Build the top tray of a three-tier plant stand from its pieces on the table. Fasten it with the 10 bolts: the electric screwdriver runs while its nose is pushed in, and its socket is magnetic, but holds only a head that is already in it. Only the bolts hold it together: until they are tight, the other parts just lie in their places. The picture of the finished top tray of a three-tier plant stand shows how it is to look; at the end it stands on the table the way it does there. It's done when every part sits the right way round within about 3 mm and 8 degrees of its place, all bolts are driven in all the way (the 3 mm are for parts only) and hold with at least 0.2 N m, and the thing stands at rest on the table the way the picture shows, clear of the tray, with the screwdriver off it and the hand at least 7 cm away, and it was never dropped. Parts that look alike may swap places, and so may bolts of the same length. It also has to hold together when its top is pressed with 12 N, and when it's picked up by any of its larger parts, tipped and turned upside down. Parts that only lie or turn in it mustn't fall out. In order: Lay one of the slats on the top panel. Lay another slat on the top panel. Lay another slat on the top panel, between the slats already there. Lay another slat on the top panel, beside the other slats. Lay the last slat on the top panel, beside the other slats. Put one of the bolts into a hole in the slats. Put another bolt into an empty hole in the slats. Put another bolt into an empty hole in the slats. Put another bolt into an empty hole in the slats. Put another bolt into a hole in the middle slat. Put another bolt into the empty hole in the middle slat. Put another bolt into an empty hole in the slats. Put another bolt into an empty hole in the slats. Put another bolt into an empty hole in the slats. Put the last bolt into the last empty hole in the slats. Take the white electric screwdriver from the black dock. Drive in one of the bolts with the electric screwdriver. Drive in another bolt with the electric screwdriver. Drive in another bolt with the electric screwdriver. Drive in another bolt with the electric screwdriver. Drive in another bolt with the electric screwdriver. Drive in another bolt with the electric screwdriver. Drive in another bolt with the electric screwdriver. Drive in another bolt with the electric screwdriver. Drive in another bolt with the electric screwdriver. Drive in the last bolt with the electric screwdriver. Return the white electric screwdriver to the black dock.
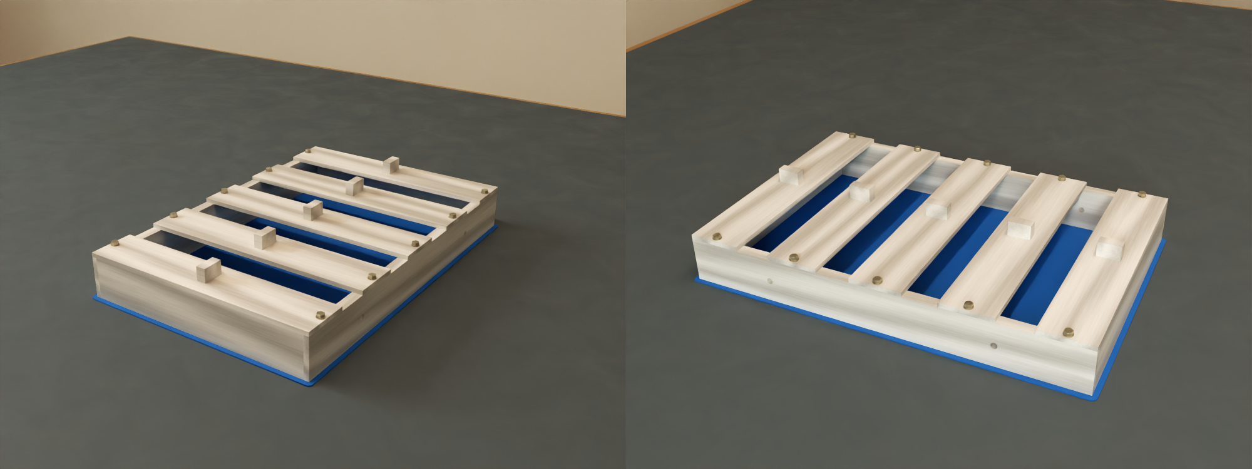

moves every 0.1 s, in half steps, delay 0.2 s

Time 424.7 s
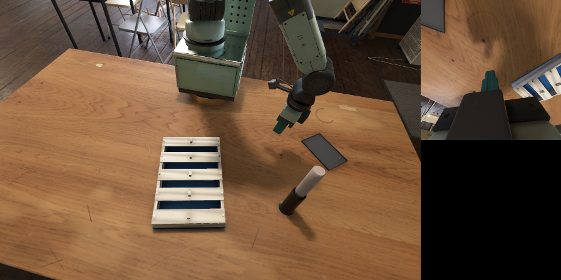C552 R564633366487599506456500410000e517515378

R548508496498462496500
R550510496500460498500
R550510496500460498500
R548512496498460496500
R548512498498460496500
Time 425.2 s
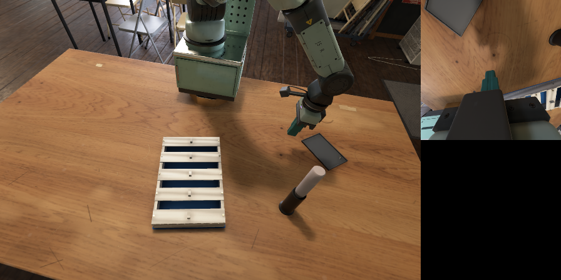C552 R577635366489599502489500401000e524521376

R548514498500460496500
R550514498500460496500
R548514496500462496500
R548514498500462496500
R548514498500462498500
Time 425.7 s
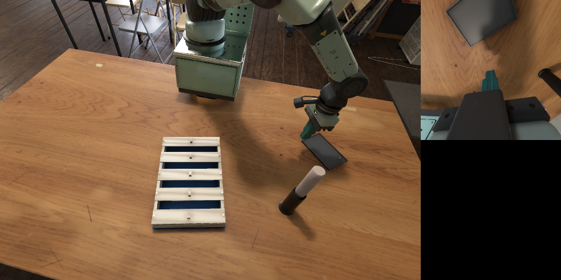C552 R588638365492600498520500402000e530528375

R550514498500460498500
R550514498502460496500e520538492
R550514498502460496500
R548514498502460496500
R548514500502462496500
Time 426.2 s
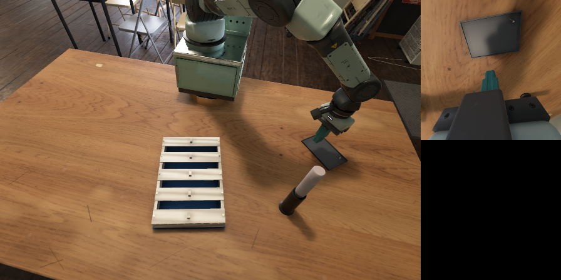C552 R602642364495600497556500417000e536537373

R548514498502462498500
R550514498500460498500
R548514498500462498500
R550514500502460498500
R550512498504460498500
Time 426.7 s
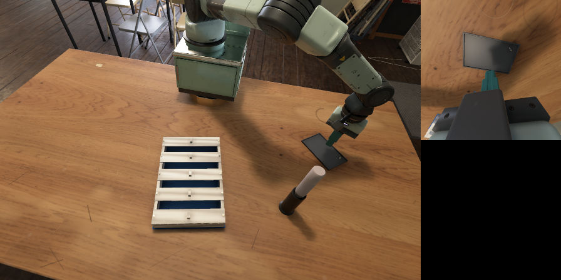C552 R613646364498600497579500438000e544546374

R548512498502462498500
R546514498502464496500
R542516500502466498500
R536514500502472498500
R524514500500480500500
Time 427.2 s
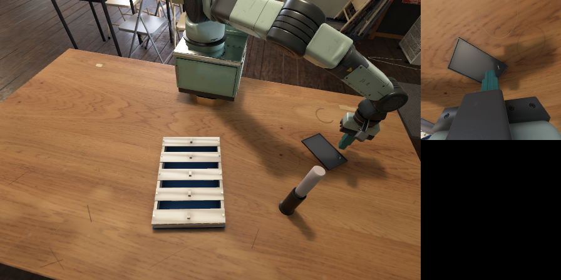C552 R625649364500600499595500468000e552557377

R512514498500490500500
R504512498
hold
hold
hold
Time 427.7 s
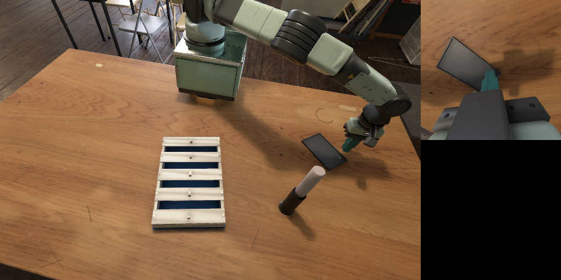C552 R628652364500600500597500477000e555561379

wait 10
R500502498
R498508494
R498518488
R498526480
R498528478
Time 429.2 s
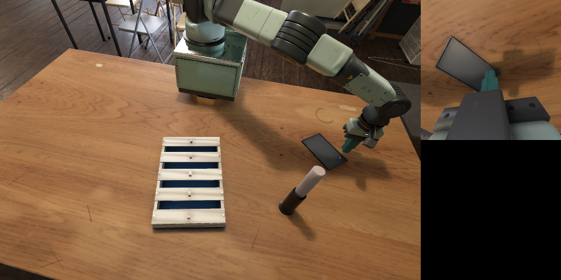C552 R628654362500600500597500476000e555562379

R498526484
R498520492e498522498
R500514498
R500508498
hold
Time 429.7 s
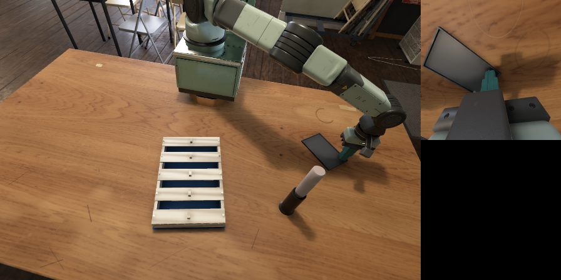C552 R628660359500600500597500476000e555568379

hold
hold
hold
hold
R498502502
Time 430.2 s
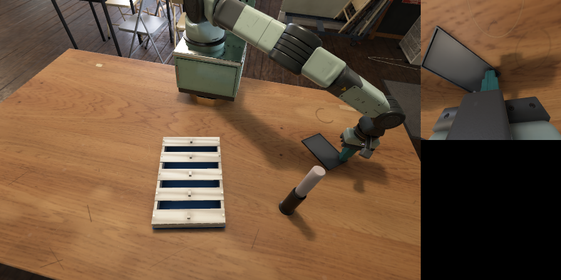C552 R628660359500600500597500476000e555568379

R494502504
R490502508
R490502510
R488502512
R488502512
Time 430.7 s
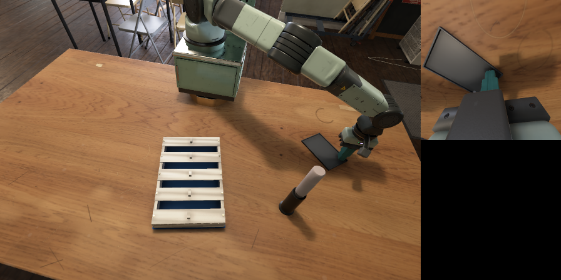C552 R626660361500600500597500476000e554567378

R488502510
R490502510
R492502508
hold
hold
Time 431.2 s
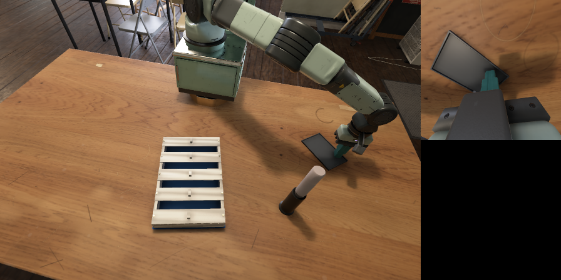C552 R624660363500600500597500476000e552564377

hold
hold
hold
hold
hold
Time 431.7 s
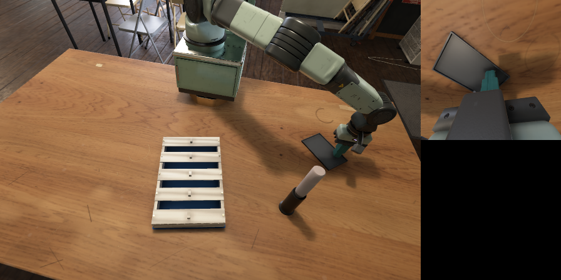C552 R623660363500600500597500476000e552564377

hold
hold
hold
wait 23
R500498500
R500490498
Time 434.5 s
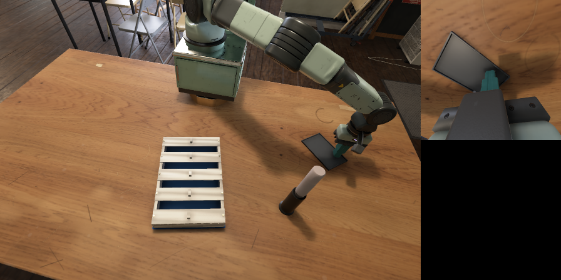C552 R623660363500600500597500476000e552564377

R500472498504502498514
R502452500510506496511
R502440502518510494500
R504442504526514492500
R506456504532518490500
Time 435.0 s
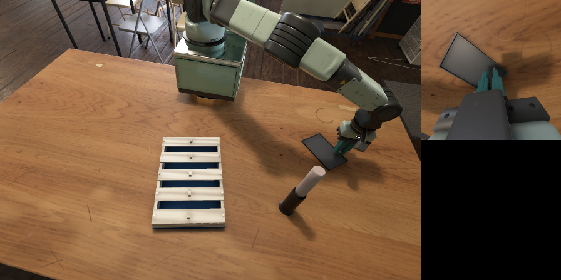C552 R624651363503600506596499473011e549560375

R508482506534520488500
R506506504532520488500
R506522504528518488500
R504526502522514490500
R504520502514508492500
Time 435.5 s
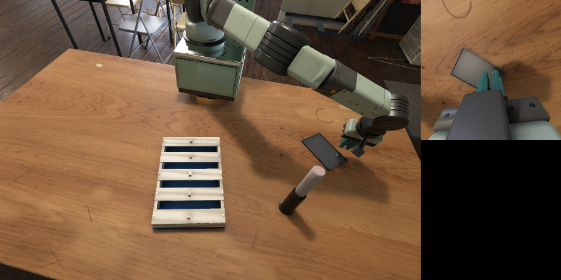C552 R625648364515594531590500457011e543567371

R502512500508506496500
R502506500504502498500
R500502500
hold
hold
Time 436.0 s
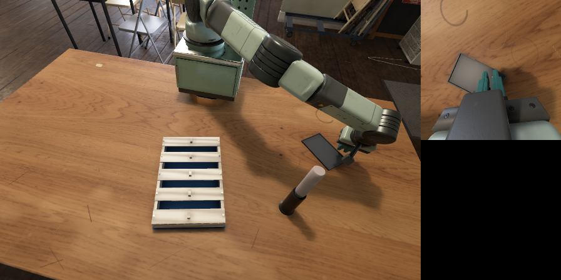C552 R626651364520591537588500453011e542571370

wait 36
R500502500504502498500
R500504500508506496500
R500510500516510490500
R502512500522512486500
R500516498528516482500
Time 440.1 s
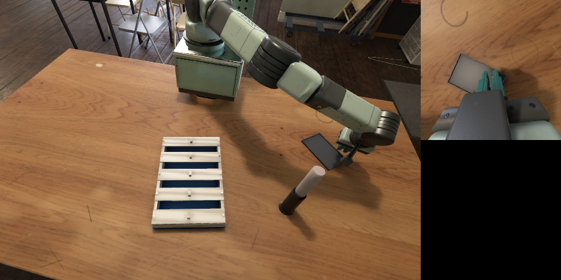C552 R625651364523589540587500451011e540574370

R502516498528516482500
R500518498528516480500e468564498
R502516500526514480500
R500518498520514484500
R502516498514510488500
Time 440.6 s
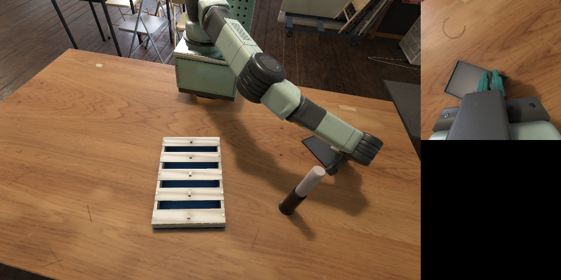C552 R626655364542573555580499440011e533588369

R502514498
R500512500
hold
hold
hold
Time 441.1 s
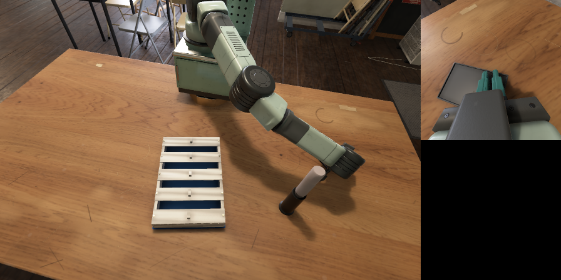C552 R626659364550564558576499435011e531593369

hold
hold
hold
hold
hold
hold
hold
hold
hold
hold
hold
R500504500500500500489
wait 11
R500502502
R500494500
R496484500
R486472498498502502500
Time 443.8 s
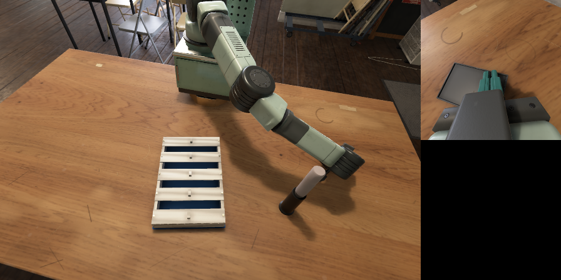C552 R626659364550564558576499435006e531592369

R468468498496504504500
R440474497492504508500
R418482497490506510500
R402490493488508512500
R394492493488510512500e394446479
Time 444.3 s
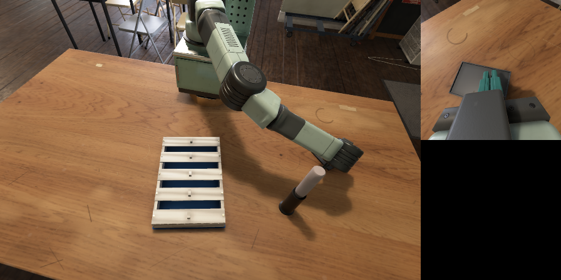C552 R617652363549569554575499433006e516583362

R388494491488510514500
R388494491488510514500
R388492489486510516500
R386494491486510516500
R386494493488510516500e422436513
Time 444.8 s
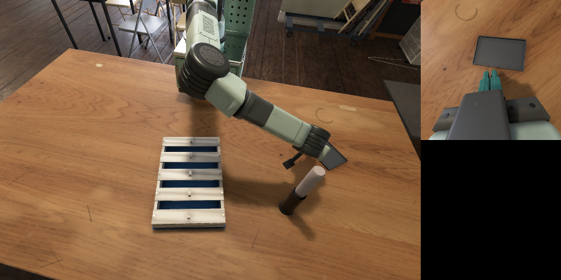C552 R587650361545580540567499426006e491567359

R386494493488510514500
R386492493488510516500
R386492493488510516500
R390492493490510516500
R386492491490510516500
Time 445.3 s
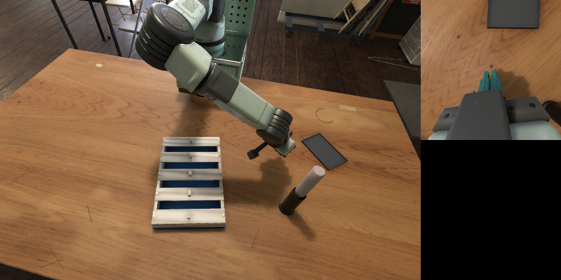C552 R559649359536589526560499420006e473550364

R386492493490510518500
R386492493490510518500e454442538
R388492493490510516500
R384492493490510516500
R386492495490510518500
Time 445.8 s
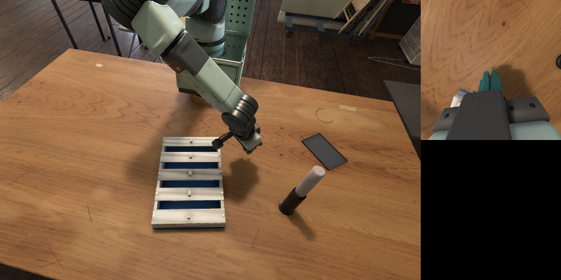C552 R532647357526595516554499416006e461535373

R384492495490510518500
R384492495492512518500e470458540
R384490493492512518500
R388490493492510518500
R386490491492510520500
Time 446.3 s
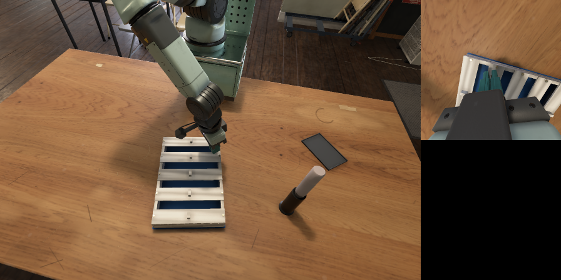C552 R503645355513599506545499411006e453523384

R390492491492510518500e482476532
R396492491492510516500
R410496495494508514500
R430502497496506512500
R452510498498504510500
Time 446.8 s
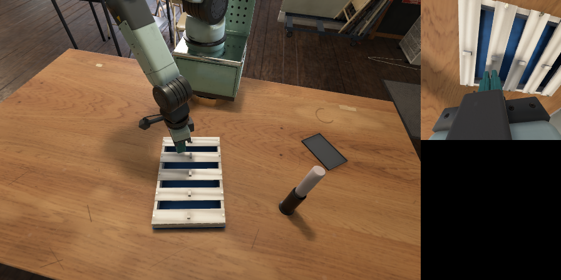C552 R475643352498600498537499407006e449517392

R470516498
R488518500500502502500
R496518500
hold
hold
